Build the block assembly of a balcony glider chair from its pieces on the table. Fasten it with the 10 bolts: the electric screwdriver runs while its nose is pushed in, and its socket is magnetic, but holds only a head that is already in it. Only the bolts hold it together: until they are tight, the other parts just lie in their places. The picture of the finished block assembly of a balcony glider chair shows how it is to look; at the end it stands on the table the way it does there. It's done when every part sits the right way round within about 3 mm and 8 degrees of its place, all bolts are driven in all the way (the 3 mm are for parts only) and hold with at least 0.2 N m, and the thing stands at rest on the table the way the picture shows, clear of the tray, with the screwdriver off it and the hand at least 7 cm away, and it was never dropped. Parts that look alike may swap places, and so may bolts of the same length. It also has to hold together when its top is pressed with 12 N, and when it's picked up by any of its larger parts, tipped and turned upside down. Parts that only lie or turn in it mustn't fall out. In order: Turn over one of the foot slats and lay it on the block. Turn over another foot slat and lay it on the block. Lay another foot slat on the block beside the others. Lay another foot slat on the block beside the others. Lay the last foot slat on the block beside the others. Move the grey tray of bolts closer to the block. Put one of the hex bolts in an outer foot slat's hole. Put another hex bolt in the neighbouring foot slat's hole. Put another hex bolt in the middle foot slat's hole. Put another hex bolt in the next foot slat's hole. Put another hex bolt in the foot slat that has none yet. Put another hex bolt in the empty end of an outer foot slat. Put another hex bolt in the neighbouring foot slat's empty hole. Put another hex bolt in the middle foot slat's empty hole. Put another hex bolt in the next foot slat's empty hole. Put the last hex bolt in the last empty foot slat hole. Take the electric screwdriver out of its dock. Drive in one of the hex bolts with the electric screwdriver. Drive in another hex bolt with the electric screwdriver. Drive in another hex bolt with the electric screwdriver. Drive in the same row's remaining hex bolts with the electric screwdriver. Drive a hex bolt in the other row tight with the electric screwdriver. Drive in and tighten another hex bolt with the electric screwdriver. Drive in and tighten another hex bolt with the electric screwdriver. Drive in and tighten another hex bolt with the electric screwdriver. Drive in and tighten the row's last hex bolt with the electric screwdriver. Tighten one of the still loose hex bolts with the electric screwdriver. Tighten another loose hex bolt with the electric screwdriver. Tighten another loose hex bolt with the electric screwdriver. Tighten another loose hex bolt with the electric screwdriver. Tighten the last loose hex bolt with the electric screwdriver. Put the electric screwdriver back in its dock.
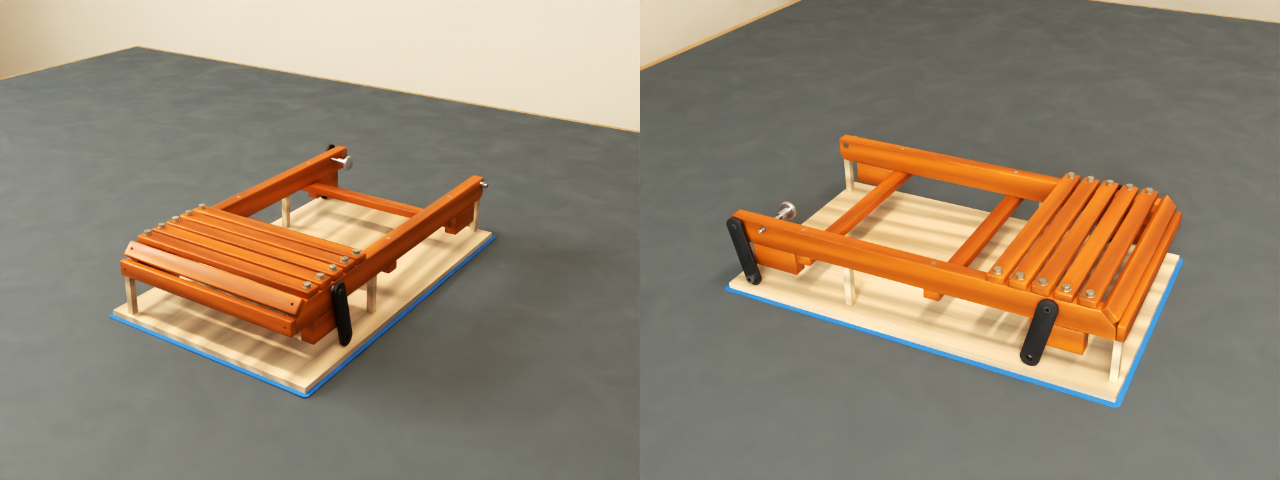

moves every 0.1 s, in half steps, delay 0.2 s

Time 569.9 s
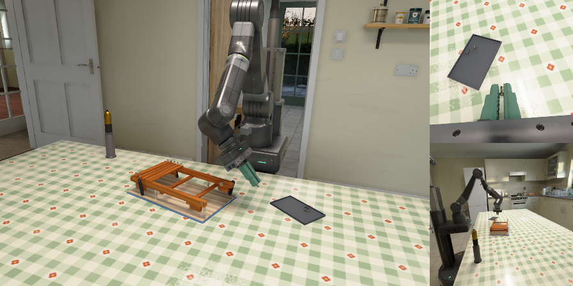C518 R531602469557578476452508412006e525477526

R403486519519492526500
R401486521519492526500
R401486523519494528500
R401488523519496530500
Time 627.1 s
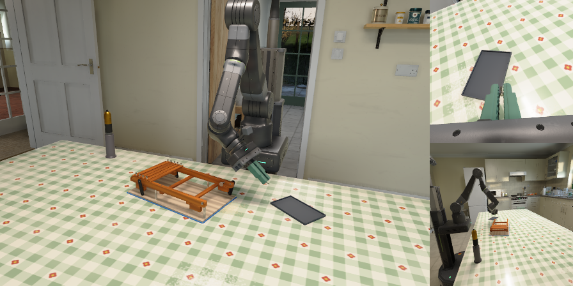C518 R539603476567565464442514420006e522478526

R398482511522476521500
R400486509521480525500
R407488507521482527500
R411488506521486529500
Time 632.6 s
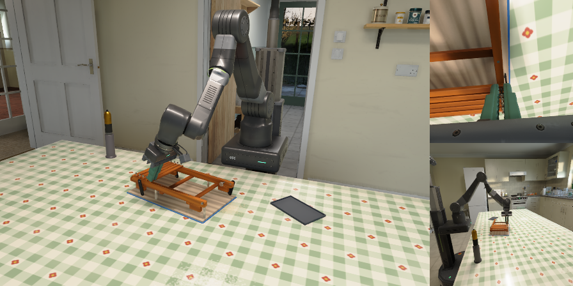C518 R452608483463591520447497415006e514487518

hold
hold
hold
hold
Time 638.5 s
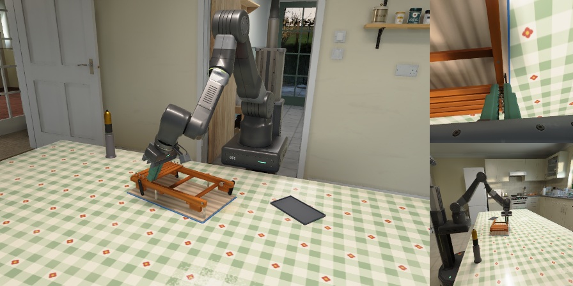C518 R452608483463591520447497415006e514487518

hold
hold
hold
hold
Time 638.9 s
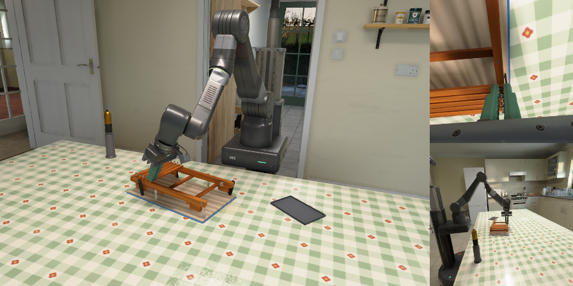C518 R452608483463591520447497415006e514487518

hold
hold
hold
hold
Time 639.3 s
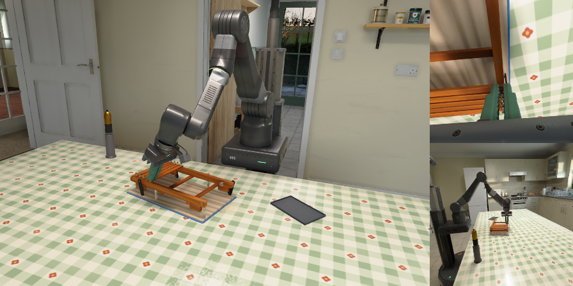C518 R452608483463591520447497415006e514487518

hold
hold
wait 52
R502500502500500500514
R502500502500500500507
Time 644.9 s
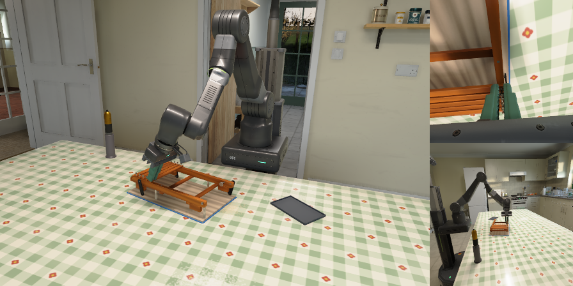C518 R452608483463591520447497415006e514487518

hold
hold
hold
hold
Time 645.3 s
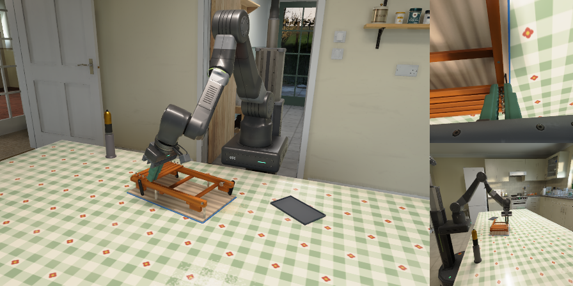C518 R452608483463591520447497415019e514488518

R504492500
R508480497
R508466501
R498450514500502498500
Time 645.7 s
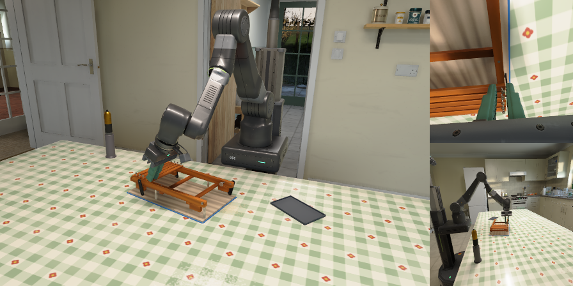C518 R453606482463591520447497415013e515487519

R484440536503502494500
R463436556505502493500
R450442569505502491500
R445452574503502488500
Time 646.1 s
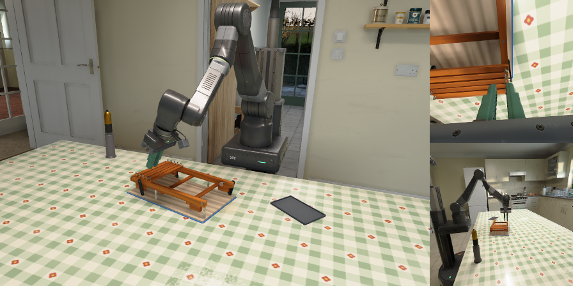C518 R449594489466592522446501416013e515480527

R447458577503502488500
R447464578503500488500
R447468578501500488540
R447470578501500488540
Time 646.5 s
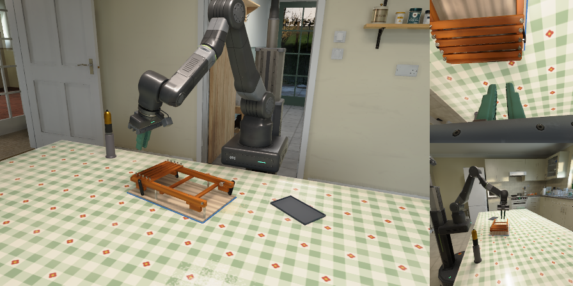C518 R437585505475594524446507416013e509476537

R447470578499498488540
R447470577497498488540
R447468577497498490526
R449466577497496490500
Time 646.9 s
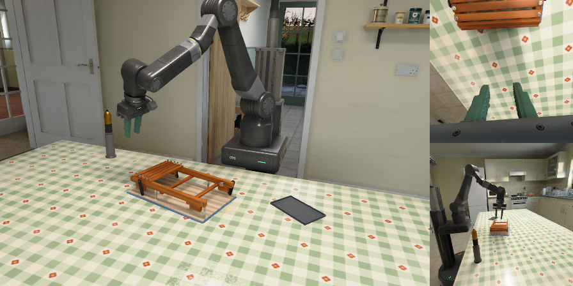C518 R426579522484596523447511416053e503474546

R451466577495496489500
R449470579493496489500
R447472580493494491500
R448472583493494491500
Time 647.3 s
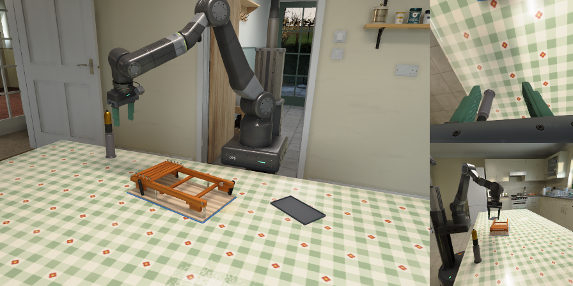C518 R416573536491598519450512414060e498474553

R450470583491494493500
R451472581491492493500
R449476581491492495500
R445484580489492495500
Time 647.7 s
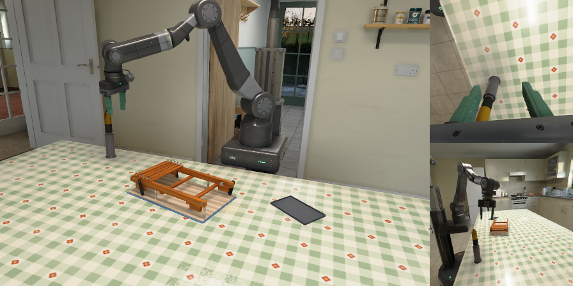C518 R403567556497599511456509410060e489476564

R445490580488490497500
R447496577490490499500
R459498562492492499500
R473500543494494499500
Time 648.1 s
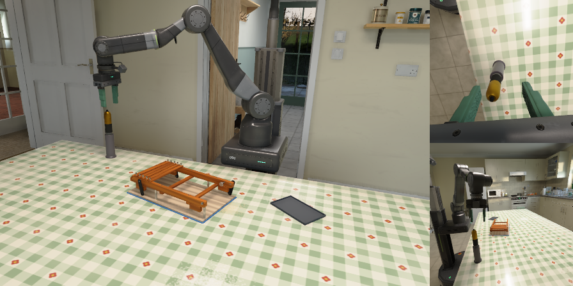C518 R392565571499600504462503407060e482480570

R485500524496496500500
hold
hold
hold
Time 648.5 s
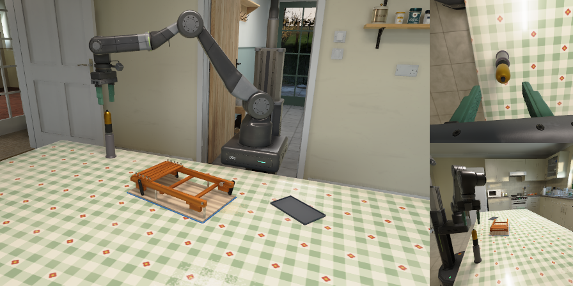C518 R386565579500600499466499406060e476484576

hold
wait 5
R502504500
R502514498
R500532498
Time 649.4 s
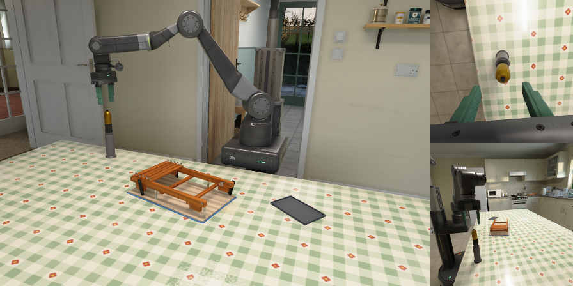C518 R386565579500600500466500406060e476484576

R500550496
R502562496
R504568498
R506566501
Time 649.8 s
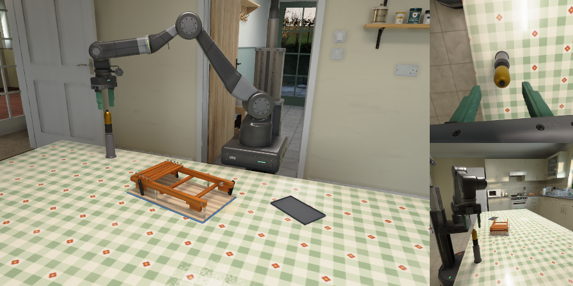C518 R386574578500600500466500406060e474487575

R504562500
R502550500
R502534500
R502516500
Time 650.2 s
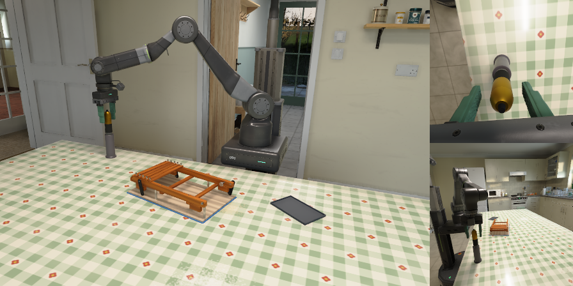C518 R386588578500600500466500406060e470491574

hold
hold
R502498500500500500460
R502498500500500500460
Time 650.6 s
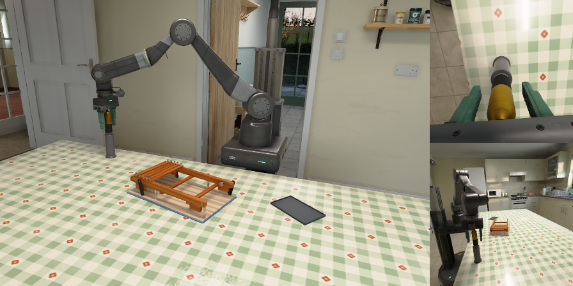C518 R386591578500600500466500406060e469491574

R502498500500500500460
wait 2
R502498500500500502460
R502500502500500502490
R502500502500500500490
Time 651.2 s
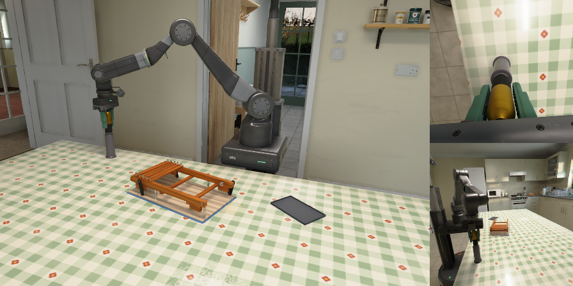C518 R386591578500600500466500406029e469492574

R502500500500500500490
hold
hold
hold
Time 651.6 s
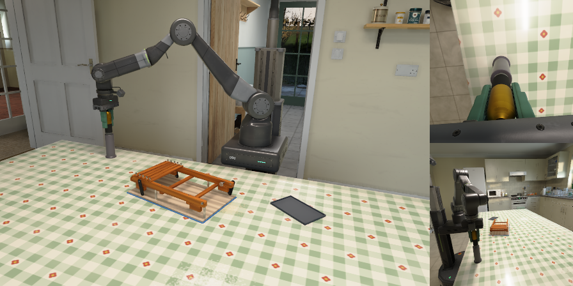C518 R386591578499600499466499406029e470491574

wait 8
R502492502
R502480500
R502458502
R502436502
R500420502
R502414500
